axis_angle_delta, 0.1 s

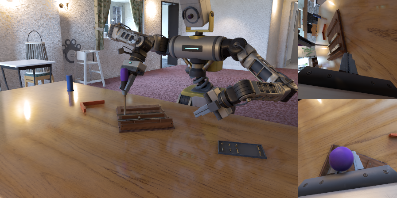R 525 -97 916, 51 -10 -86, -19 -98 0, 29. L 434 209 835, -1 -82 -57, -8 57 -82, 2. Base. Camera 1312 636 1151, -77 -59 -26, -61 79 0

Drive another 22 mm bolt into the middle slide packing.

right position: -0.1 0.0 -0.5; rotation: 0.35 0.93 -0.05 0.9; gripper: 0.0
left position: -0.7 -2.3 0.2; rotation: -0.32 0.81 0.49 18.2; gripper: 0.0
